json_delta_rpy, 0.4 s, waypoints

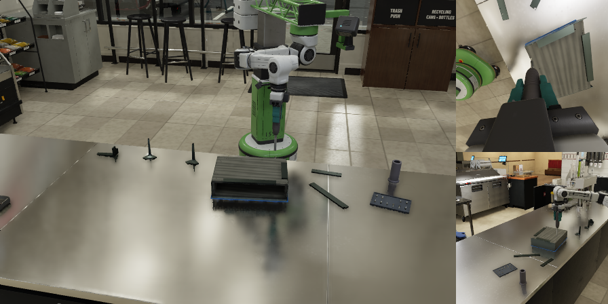R 779 -326 274, 0 0 -100, 81 -58 0, 33. Base. Camera 2322 -1020 965, -85 26 -45, 30 95 -1

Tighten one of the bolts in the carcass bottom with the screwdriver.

{"arm": {"position": {"x": 0.4, "y": 2.3, "z": -14.3}, "rotation": {"roll": 0.1, "pitch": 0.0, "yaw": 0.0}, "grip": 0.01}}
